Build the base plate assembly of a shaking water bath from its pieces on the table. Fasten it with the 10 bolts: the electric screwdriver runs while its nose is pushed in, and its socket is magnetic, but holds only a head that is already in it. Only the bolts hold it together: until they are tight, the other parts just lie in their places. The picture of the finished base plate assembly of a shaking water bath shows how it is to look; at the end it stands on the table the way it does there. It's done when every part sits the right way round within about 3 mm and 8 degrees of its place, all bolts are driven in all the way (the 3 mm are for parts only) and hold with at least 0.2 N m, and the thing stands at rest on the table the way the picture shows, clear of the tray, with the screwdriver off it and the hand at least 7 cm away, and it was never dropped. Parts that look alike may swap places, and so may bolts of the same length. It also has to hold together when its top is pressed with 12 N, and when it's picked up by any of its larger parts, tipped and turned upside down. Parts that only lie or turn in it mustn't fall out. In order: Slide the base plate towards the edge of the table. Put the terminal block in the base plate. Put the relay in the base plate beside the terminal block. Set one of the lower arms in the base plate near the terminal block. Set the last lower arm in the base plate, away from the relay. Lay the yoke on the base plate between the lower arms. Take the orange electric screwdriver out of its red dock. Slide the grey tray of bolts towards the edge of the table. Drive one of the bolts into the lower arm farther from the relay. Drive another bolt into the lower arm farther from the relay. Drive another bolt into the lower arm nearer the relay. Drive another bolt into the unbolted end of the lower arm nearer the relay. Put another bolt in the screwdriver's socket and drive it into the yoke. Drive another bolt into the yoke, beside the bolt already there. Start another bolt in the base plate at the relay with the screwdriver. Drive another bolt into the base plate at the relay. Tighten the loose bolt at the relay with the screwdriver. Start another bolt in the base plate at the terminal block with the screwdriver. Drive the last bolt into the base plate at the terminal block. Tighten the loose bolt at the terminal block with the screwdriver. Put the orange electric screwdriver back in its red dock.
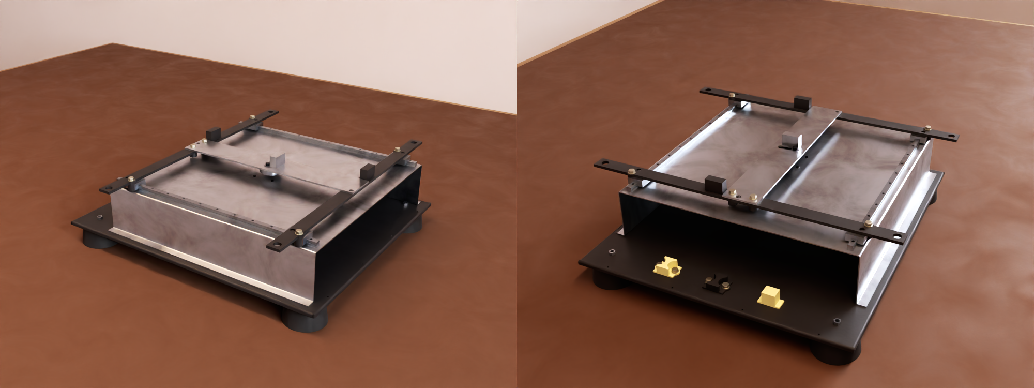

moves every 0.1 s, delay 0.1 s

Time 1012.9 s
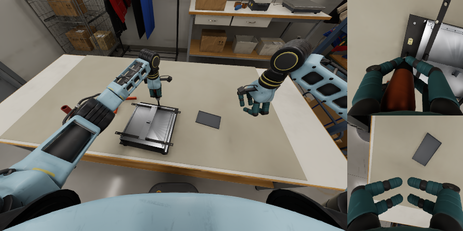C556 R576600321500600500484500599008t519488609i519512609m481512609r481488609e620562261 L476625368502600507499507400002t522508627i519489629m481499628r481508631e437579298 E500555

hold
hold
hold
hold
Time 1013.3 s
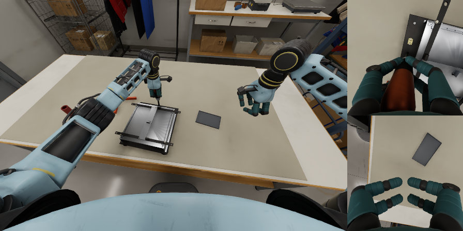C556 R576600321500600500484500599008t519488609i519512609m481512609r481488609e620562261 L476625368502600507499507400002t522508627i519489629m481499628r481508631e437579298 E500555

hold
L499500498
L499501498
L499503498
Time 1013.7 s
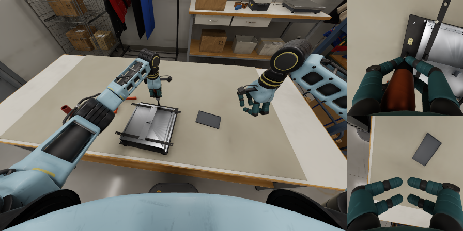C556 R576600321500600500484500599008t519488609i519512609m481512609r481488609e620562261 L476625368502600507499507400002t522508627i519489629m481499628r481508631e437579298 E500555

hold
L499503499
L499503499
hold
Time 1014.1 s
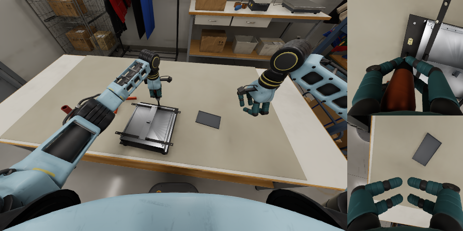C556 R576600321500600500484500599008t519488609i519512609m481512609r481488609e620562262 L476625369502600508499508400002t522508627i519489629m481499628r481508631e437579298 E500555

hold
L499503498
hold
L499502498
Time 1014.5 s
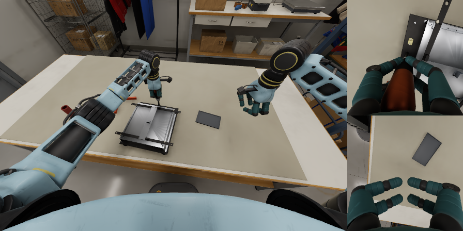C556 R576600321500600500484500599008t519488609i519512609m481512609r481488609e620562261 L476626369502600508499508400002t522508627i519489629m481499628r481508631e438579298 E500555

L499502499
L498503499
hold
hold
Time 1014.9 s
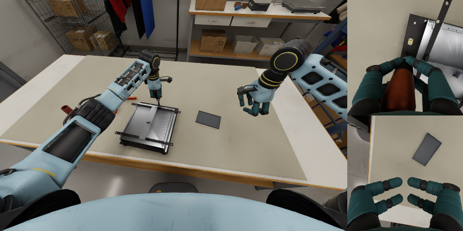C556 R576600321500600500484500599008t519488609i519512609m481512609r481488609e620562262 L476626369502600508499508400002t522508627i519489629m481499628r481508631e438580298 E500555

L499502498
L499503498
hold
hold
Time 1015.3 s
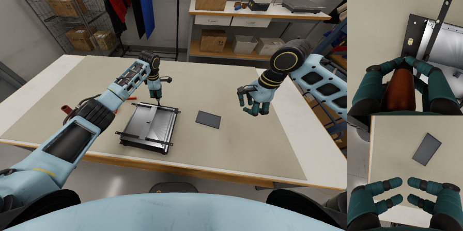C556 R576600321500600500484500599008t519488609i519512609m481512609r481488609e620562262 L476626369502600508499508400002t522508627i519489629m481499628r481508631e437580298 E500555

hold
hold
L499503499
hold
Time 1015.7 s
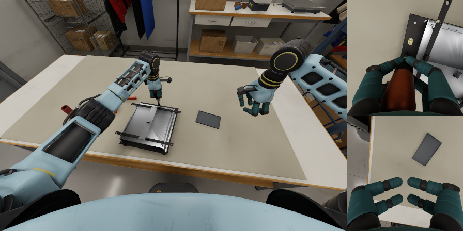C556 R576600321500600500484500599008t519488609i519512609m481512609r481488609e620562262 L476626369502600508499508400003t522508627i519489629m481499628r481508631e437580298 E500555

hold
hold
hold
L498503498
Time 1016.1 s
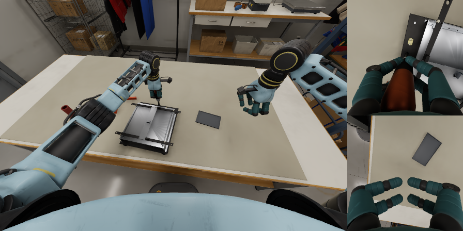C556 R576600321500600500484500599008t519488609i519512609m481512609r481488609e620562262 L476626369502600508499508400003t522508627i519489629m481499628r481508631e438580298 E500555

hold
hold
hold
hold
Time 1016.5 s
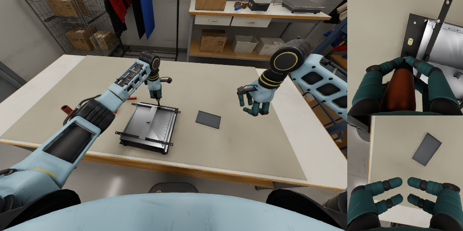C556 R576600321500600500484500599008t519488609i519512609m481512609r481488609e620562262 L476627369502600508499508400003t522508627i519489629m481499628r481508631e437580298 E500555

L499502499
hold
hold
Le520515494
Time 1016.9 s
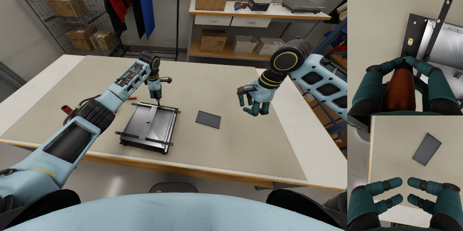C556 R576600321500600500484500599008t519488609i519512609m481512609r481488609e620562262 L476627369502600508499508400003t522508627i519489629m481499628r481508631e438580298 E500555

hold
hold
hold
hold
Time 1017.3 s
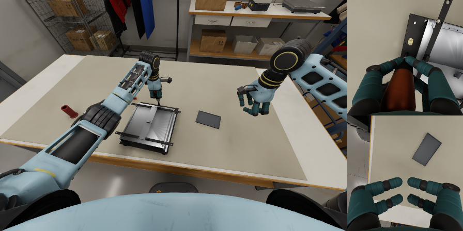C556 R576600321500600500484500599008t519488609i519512609m481512609r481488609e620562261 L476626369502600508499508400003t522508627i519489629m481499628r481508631e442584296 E500555

hold
L499503498
L499504498
hold
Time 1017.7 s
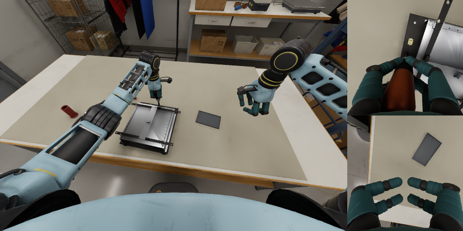C556 R576600321500600500484500599008t519488609i519512609m481512609r481488609e620562261 L476627369502600508499508400003t522508627i519489629m481499628r481508631e442584296 E500555

hold
hold
L498504498
hold
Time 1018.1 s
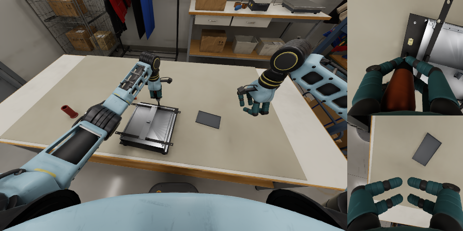C556 R576600321500600500484500599008t519488609i519512609m481512609r481488609e620562262 L476627369502600508499508400002t522507627i519489629m481500628r481509631e442584296 E500555

hold
L499503499
hold
hold
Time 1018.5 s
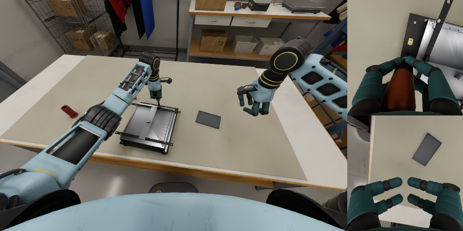C556 R576600321500600500484500599008t519488609i519512609m481512609r481488609e620562262 L476627369502600508499508400002t522507627i519489629m481500628r481509631e442584296 E500555

hold
hold
hold
hold
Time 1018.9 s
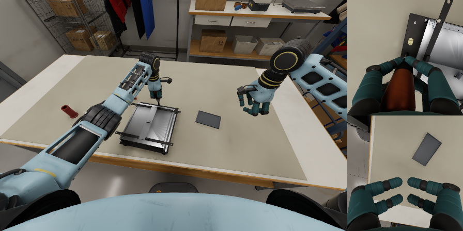C556 R576600321500600500484500599008t519488609i519512609m481512609r481488609e620562262 L476627369502600508499508400002t522507627i519489629m481500628r481509631e442584296 E500555

hold
hold
L499502498
L499500498
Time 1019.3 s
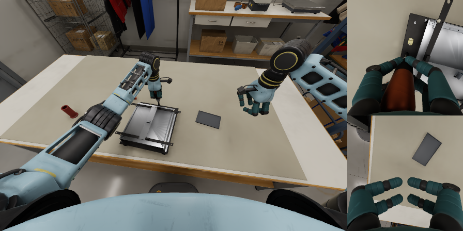C556 R576600321500600500484500599008t519488609i519512609m481512609r481488609e620562262 L476627369502600508499508400002t522507627i519489629m481500628r481509631e442584296 E500555

L499497498
L500492499
L500490499
L500489499m500524482
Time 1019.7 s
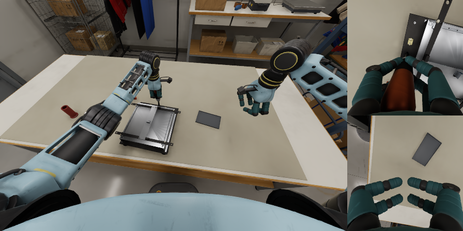C556 R576600321500600500484500599008t519488609i519512609m481512609r481488609e620562261 L476626368502600508499508400002t522507627i519489629m481499628r481509631e442584296 E500555

L500489498
hold
hold
hold
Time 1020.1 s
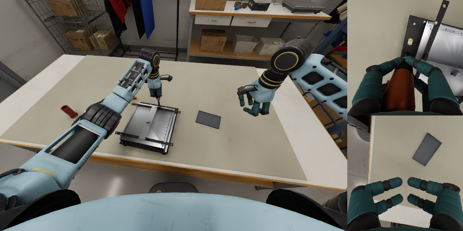C556 R576600321500600500484500599008t519488609i519512609m481512609r481488609e620562261 L477624368502600507499507400002t522507627i519489629m481499628r481509631e442583297 E500555

hold
hold
hold
hold
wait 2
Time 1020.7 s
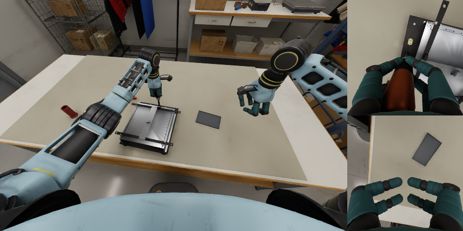C556 R576600321500600500484500599008t519488609i519512609m481512609r481488609e620562261 L477624368502600507499507400002t522507627i519489629m481499628r481509631e442583296 E500555

L499498499
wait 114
L498495498
L498490498
L498480497
L498471497
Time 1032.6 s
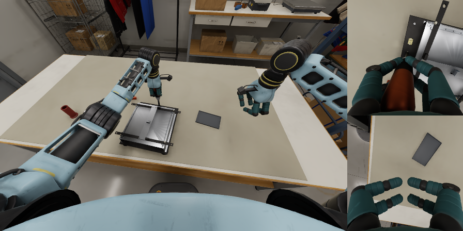C556 R576600321500600500484500599008t519488609i519512609m481512609r481488609e620562261 L477622368502600507499507400002t522507627i519489629m481499628r481509631e442582297 E500555

L497460498
L495452498
L489450497500499500500
L480456495500498500500
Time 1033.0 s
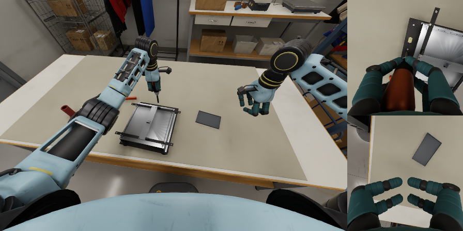C556 R576600321500600500484500599008t519488609i519512609m481512609r481488609e620562261 L476611368502600507499508400002t522507627i519489629m481499628r481509631e442578298 E500555

L468469493499496500500
L459481491499495500500e473499499
L450491490499493500500e460501495
L442496488500493501500e450501491
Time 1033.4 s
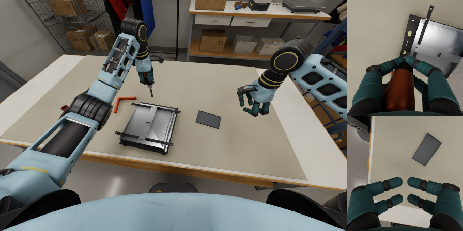C556 R576600321500600500484500599008t519488609i519512609m481512609r481488609e620562261 L465598366502600507504507400002t522508627i519489629m481499628r481509631e432576299 E500555

L438498487500492501500e448500488
L438499486499492500500
L441498487499492500500e455495484
L443498488499493500500e454488482
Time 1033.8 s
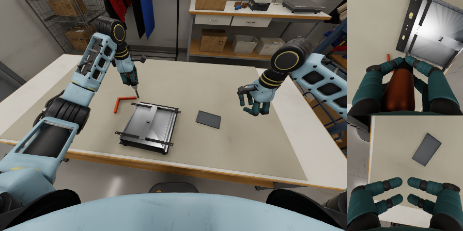C556 R576599321500600500484500599008t519488609i519512609m481512609r481488609e621562261 L447597363501600508512508401003t522508627i519489629m481499628r481509631e419576296 E500555

L442499489500493500500e453481480
L440500489499492500500e456479478
L439501488500492500500
L439502486500492500500
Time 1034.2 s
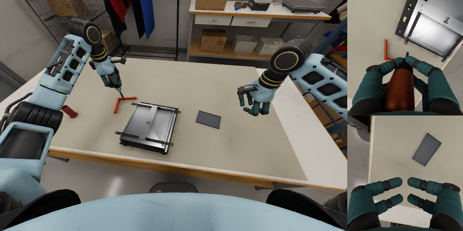C556 R576600321500600500484500599008t519488609i519512609m481512609r481488609e621562261 L427598360500600508520508402002t522508627i519489629m481499628r481509631e403572289 E500555

L442502487500493500500e474494479
L445503489499493500500
L446504490500493500500
L445506490500492500500
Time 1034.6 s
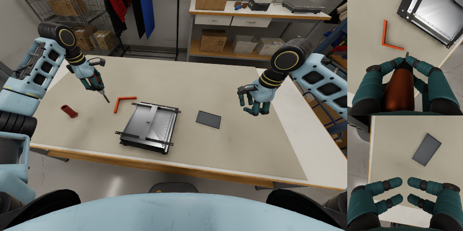C556 R576599321500600500484500599008t519488609i519512609m481512609r481488609e621562261 L407599356500600507529507405002t522508627i519489629m481499628r481509631e393569281 E500555

L442507489500492500500
L440505490500492501500
L445504490500493501500
L453504491500494501500
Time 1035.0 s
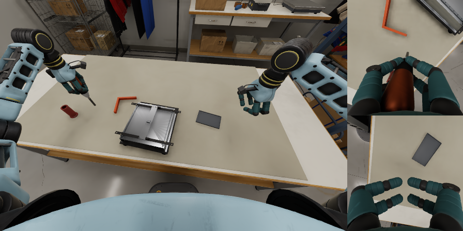C556 R576599321500600500484500599008t519488609i519512609m481512609r481488609e621562261 L384602353499600507539506408002t522508627i519489629m481499628r481509631e387567275 E500555

L465502493500495501500
L475500494
L485498496
hold
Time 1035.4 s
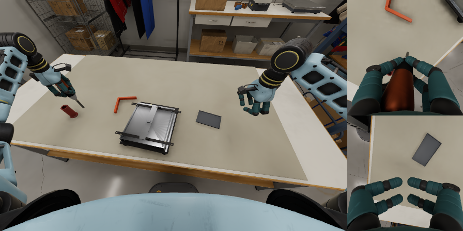C556 R576599321500600500484500599008t519488609i519512609m481512609r481488609e621562261 L372603351499600506544506410002t522508627i519489629m481499628r481509631e386566274 E500555

hold
L501498499
hold
hold
hold
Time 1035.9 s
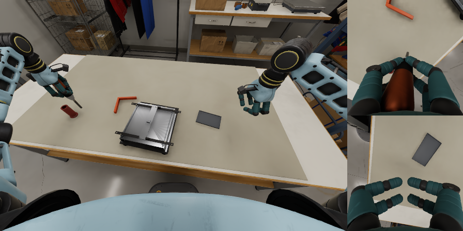C556 R576599321500600500484500599008t519488609i519512609m481512609r481488609e621562261 L370603351498600506544507410002t522508627i519489629m481499628r481509631e386566274 E500555

hold
B500501500
B501509500
B503522501
R498499499500500499500 B506537501
B507548502
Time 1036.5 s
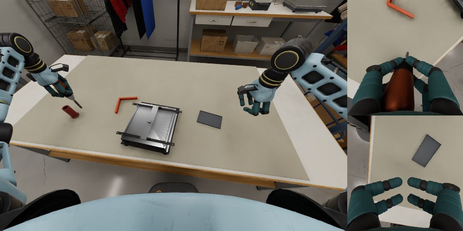C556 R575600321499600500484500599008t519488609i519512609m481512609r481488609e616562263 L370602351497600507544507410002t522508627i519489629m481499628r481509631e381566275 E500555

R494498500 B508555502
B508556502
B508551502
B506543501
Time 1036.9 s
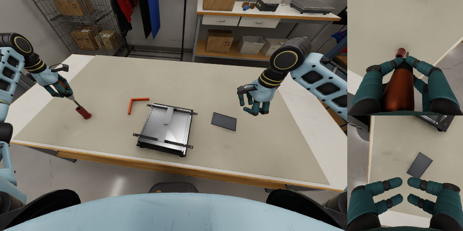C556 R576599321501600500484500599008t519488609i519512609m481512609r481488609e622562261 L371604351498600506544506410002t522508627i519489629m481499628r481509631e387566274 E500555

B504531501
B502516500
hold
L505496498
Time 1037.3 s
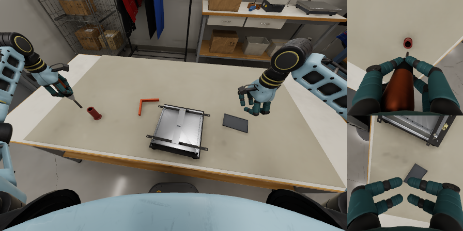C556 R577599321501600500484500599008t519488609i519512609m481512609r481488609e623562261 L372604351498600506544506410002t522508627i519489629m481499628r481509631e388566274 E500555

hold
hold
hold
hold
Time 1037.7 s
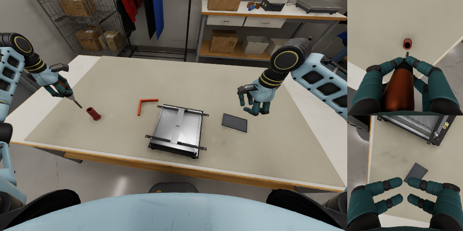C556 R576599321500600500484500599008t519488609i519512609m481512609r481488609e620562262 L370603351498600506544507410002t522508627i519489629m481499628r481509631e386566274 E500555

hold
hold
hold
hold
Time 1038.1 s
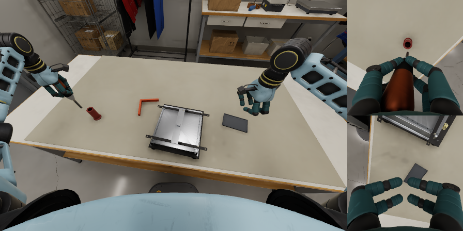C556 R576599321500600500484500599008t519488609i519512609m481512609r481488609e621562262 L370603351498600506544507410002t522508627i519489629m481499628r481509631e386566274 E500555

hold
hold
hold
hold
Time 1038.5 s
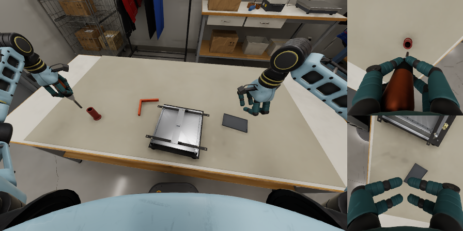C556 R576599321500600500484500599008t519488609i519512609m481512609r481488609e621562262 L370603351498600506544507410002t522508627i519489629m481499628r481509631e386566274 E500555

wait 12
L503500499
L506503500501500500500
L510508501
L514514501502500501500
L514522501502500501500
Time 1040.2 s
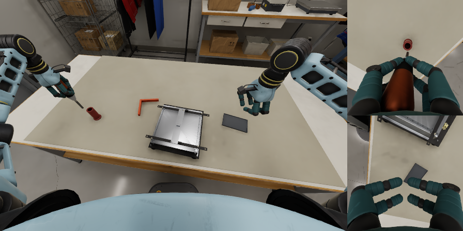C556 R576599321500600500484500599008t519488609i519512609m481512609r481488609e621562262 L372605351498600507544507411002t522508627i519489629m481499628r481509631e386568273 E500555

L512528501502500500500
L508532500
L505533499
L502533498501500500500
